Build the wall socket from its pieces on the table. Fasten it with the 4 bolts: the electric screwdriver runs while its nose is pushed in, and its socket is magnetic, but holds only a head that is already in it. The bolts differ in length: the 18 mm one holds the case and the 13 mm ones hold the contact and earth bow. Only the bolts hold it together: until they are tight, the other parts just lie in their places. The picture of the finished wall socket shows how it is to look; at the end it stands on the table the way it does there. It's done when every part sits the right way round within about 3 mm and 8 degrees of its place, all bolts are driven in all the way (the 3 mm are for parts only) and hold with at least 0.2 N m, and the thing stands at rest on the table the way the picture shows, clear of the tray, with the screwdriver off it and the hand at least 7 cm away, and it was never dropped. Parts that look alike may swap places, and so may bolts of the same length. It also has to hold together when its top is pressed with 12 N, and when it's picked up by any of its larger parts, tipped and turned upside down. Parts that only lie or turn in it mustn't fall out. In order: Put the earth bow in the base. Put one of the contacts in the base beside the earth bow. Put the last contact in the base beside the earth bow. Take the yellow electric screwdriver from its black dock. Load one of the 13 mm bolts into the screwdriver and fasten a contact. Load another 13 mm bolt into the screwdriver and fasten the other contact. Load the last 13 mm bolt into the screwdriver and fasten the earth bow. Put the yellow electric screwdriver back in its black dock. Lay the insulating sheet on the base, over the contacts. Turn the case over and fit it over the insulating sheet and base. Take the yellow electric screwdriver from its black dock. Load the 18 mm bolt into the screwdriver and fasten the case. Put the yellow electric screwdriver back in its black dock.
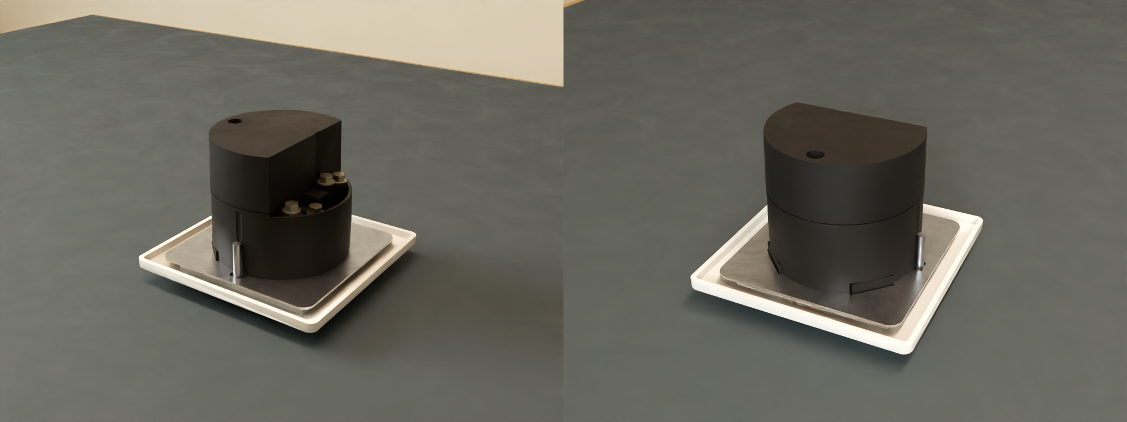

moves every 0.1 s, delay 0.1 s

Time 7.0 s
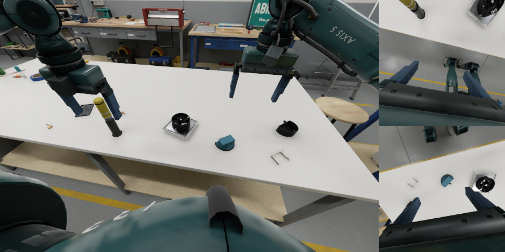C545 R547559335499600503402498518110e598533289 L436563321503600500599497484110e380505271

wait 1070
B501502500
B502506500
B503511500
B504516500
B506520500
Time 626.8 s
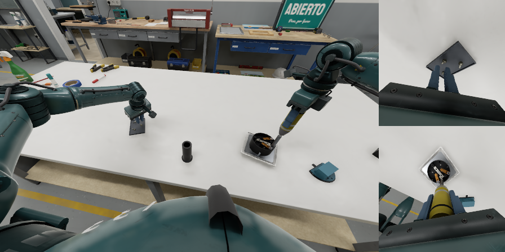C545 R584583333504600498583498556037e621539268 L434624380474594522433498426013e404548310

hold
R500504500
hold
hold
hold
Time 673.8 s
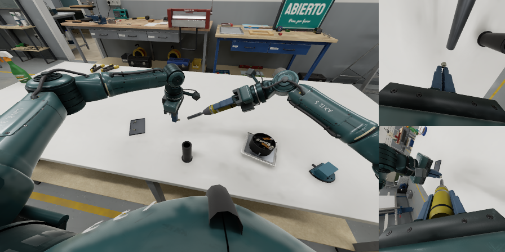C545 R523581352421558517556560556037e607563278 L485607362495600505478504402004e423545319

L507497497
R500500500 L502498499
L501498500
hold
hold
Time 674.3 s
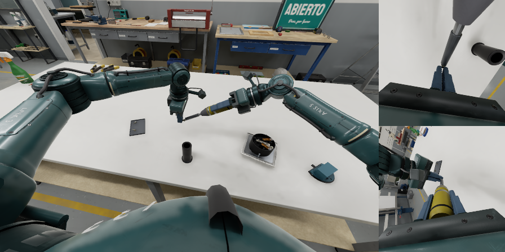C545 R521582352420557518556560557037e607564278 L490605361497600504482503402004e425545320

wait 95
L500499501
L501498501
hold
L501498500
L502497500
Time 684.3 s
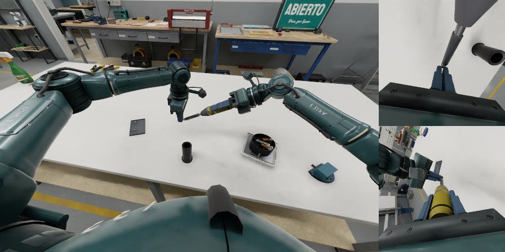C545 R521582352420557518556560557037e607564278 L490605361497600504482503402004e426545320

L503497500
L503498499
R499499499492505502500 L502498499
R499500500482512505500 L502497500500500499500
R499500500477515506500 L502498499
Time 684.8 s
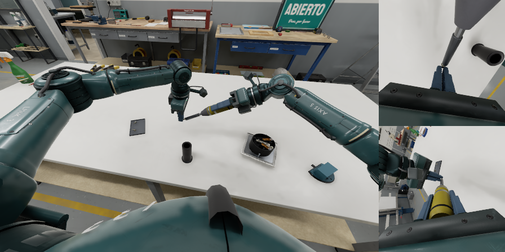C545 R522582352420558518557563553037e607564278 L491604361497600504482503402004e427544320

R499500500476516506500
R498500499476516506500 L502500498
R498500499476517506500
R498500500476516506500 L503500499
R499500500477516506500 L503500500
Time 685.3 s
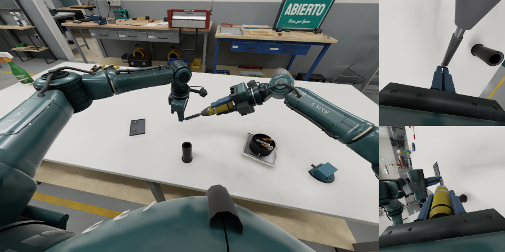C545 R522582353419556517557582503037e608562278 L491604361497600504482503402004e426544320

R499500500476516506500 L502499500
R499499500476516506500 L501497500
R499500500476516506500 L501497499
R499501499476516506500 L501498498
R499501499476516506500 L502500498
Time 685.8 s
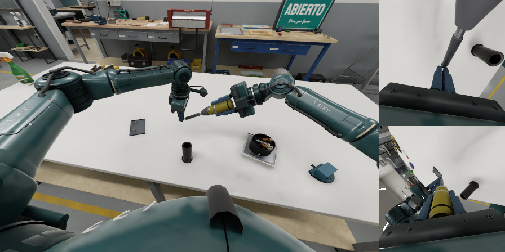C545 R522582353418554516541578452037e608560278 L491604361497600504482503402004e427544320

R499501500476516506500 L503500499
R499500500476516506500 L503500500
R498500500476516506500e502491502 L502499500
R498499499484510504500 L502498500
R498499499493504502500 L503497499
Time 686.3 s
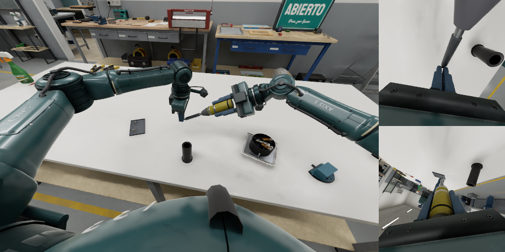C545 R523583353417553518514550415037e610556278 L491604361497600504482503402004e427544320

L503497499
hold
hold
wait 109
L501499499
L499500499
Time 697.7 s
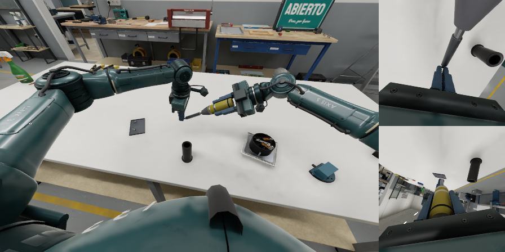C545 R523582353417553518510545411037e610555278 L492603361497600504482503402004e427544320

L498501499
hold
L500499500
R500500500503498500500 L501498500
R500500500511492497500 L502498500
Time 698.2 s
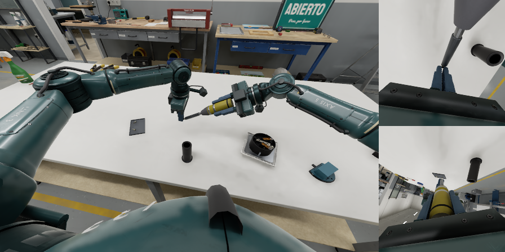C545 R522582353417552518510546412037e610555278 L491603361498600504482503402004e426544320

R500500500519487495500
R499500500523485494500 L501498500
R498500499524484494500
R499500499524483494500 L500498500
R499500499524483494500 L500499499
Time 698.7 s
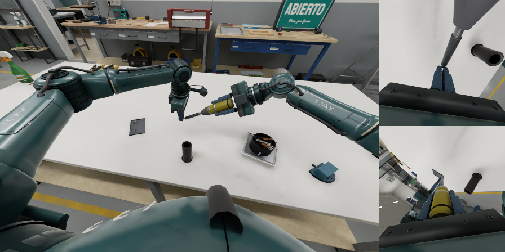C545 R522582353418554517534572439037e609557278 L491603361497600504482503402004e427544320

R499500500523484494500 L501500499
R499501500523484494500 L502501499
R499500500524484494500 L502500500
R499500500524484494500 L502499501
R499500500524484494500
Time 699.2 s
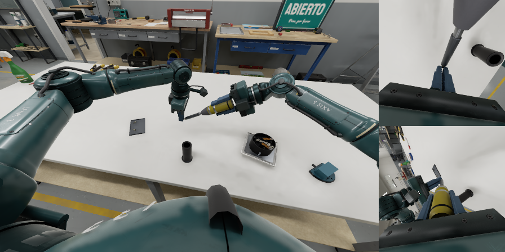C545 R522581353419556517555583488037e608560278 L491603361497600504482503402004e427544320

R499500500524483495500 L501498500
R499500500524483495500 L500498499
R500499500523484494500 L499499499
R500499500523485494500 L500501499
R500499500521486494500 L501501499
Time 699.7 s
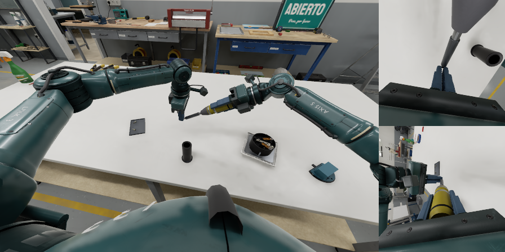C545 R522581353420557518559570540037e607563278 L492603361498600504482504402004e427544320

R500499500513491496500 L502500499
L502498500
R500499500501500501500
hold
hold
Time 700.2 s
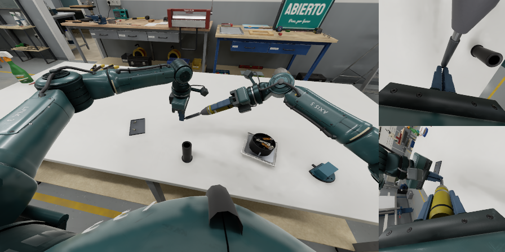C545 R522581353420557518556560557037e607563278 L492603361497600504482503402004e427544320

hold
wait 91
L501500499500500500515
L501500499500500500507
hold
hold
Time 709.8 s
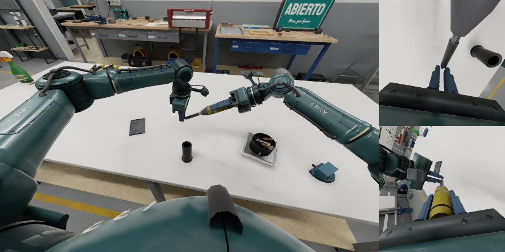C545 R521582353420557518556560557037e607563278 L492603361497600504482503402011e427544320

R500499500
L500500500
hold
L500499500
L499497500e498495500
Re500498500 L499491499
L499486499500500500504e498493500
R502496500500500499500e500494500 L495484501500499500500
R505499499499500498500 L488491503499498501500
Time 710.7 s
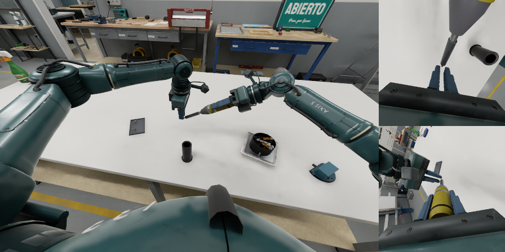C545 R521580353420557519556560557037e607563279 L492598361498600504482504402012e427540320

R512492499500500495500 L478495508499495502500
R521491495498499490500 L468507510498493504500
R531484495497499485500 L461512514498492505500
R540481494497499482500 L457514517498492505500
R545479494497499481500 L456515518498491505500
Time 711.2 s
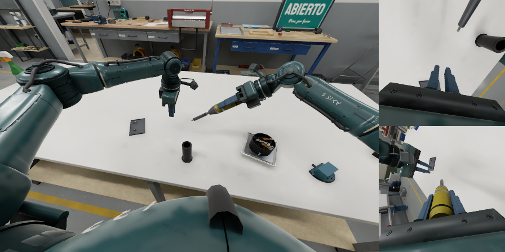C545 R530578351430569516564553556037e610556278 L479600365492600501492500400015e421541319

R546481494496499480500 L457515517498491505500
R547484493495498479500 L456516517498491505500
R549487491495498479500 L454517517499491505500
R551492491496498479500 L455516516499491506500
R553498492496499479500 L457513516499492506500
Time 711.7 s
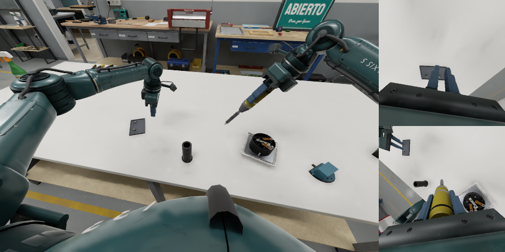C545 R555569347460591508578529555037e613541278 L454608375484599495508496400015e417545317

R552503494495499480500 L458514515499492506500e503503501
R549505495495498481500e502488497 L458517513499491506500
R541508495496498483500 L462518511500491506500
R533510495497499487500 L468520507500492506500
R522513496498499492500 L475522504500493505500
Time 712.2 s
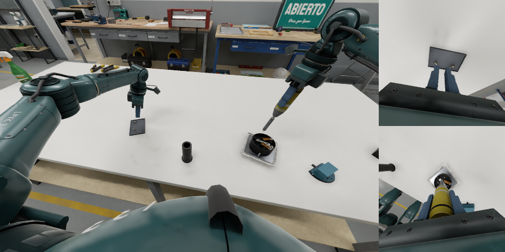C545 R581572344495600500583504556037e614534275 L432617382474596489525496403015e419548317

R511512498499500496500 L484520502500494504500
R504509498 L490514500500496503500
R501505499 L496508500501498502500
L498504500
hold
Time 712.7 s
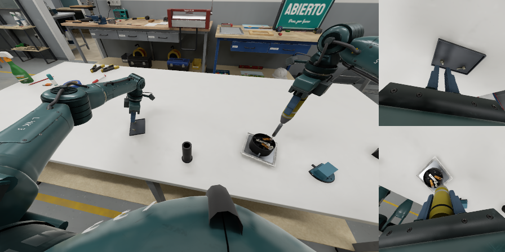C545 R588578343503600498583499556037e616536274 L423626383469594486534498406015e424553318

hold
hold
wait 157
R500500499
R500502499
R501502499
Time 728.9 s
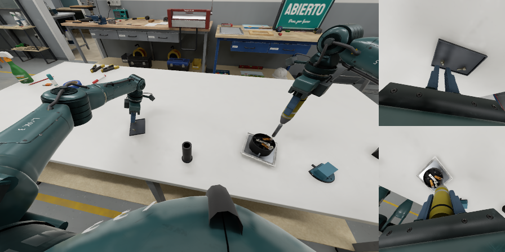C545 R588578343503600498583499556037e616536274 L423626383469594487535498406015e424553318

R501501499
R500501499
R499502500
hold
hold
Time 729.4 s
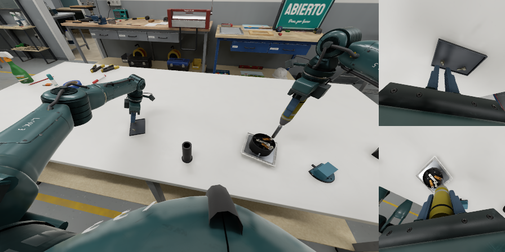C545 R588580343503600498583499556037e616537274 L423626383469594487535498406015e424553318

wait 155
R500501500
R499503500
R499503500
hold
R500500500
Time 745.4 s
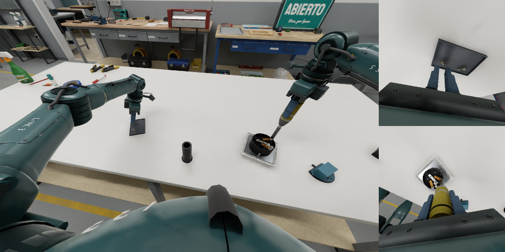C545 R588581343503600498583499556037e616537274 L423626383469594487535498406015e423553318

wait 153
R500500500
R500502500
R500503500
R500504499
R500504500
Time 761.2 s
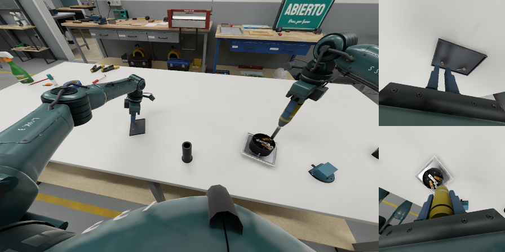C545 R588582343503600498583499556037e616538274 L423626383469594487535498406015e424553318

R499504500
R499504500
hold
R500504500
hold
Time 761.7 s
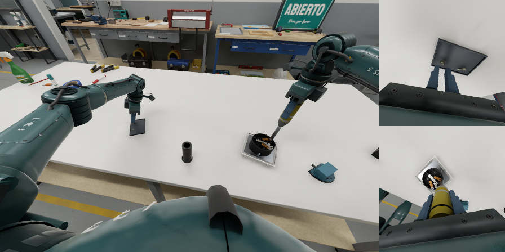C545 R588582343503600498583498556037e616538274 L423626383469594487535498406015e424554318

hold
R500504500
hold
R500504500
R500505500
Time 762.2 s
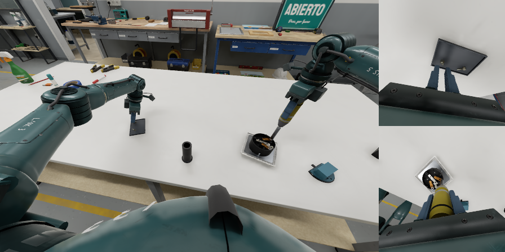C545 R588582343503600498583499556037e616538274 L423626383469594487535498406015e424554318

hold
R500505500
R500505500
hold
R500505500
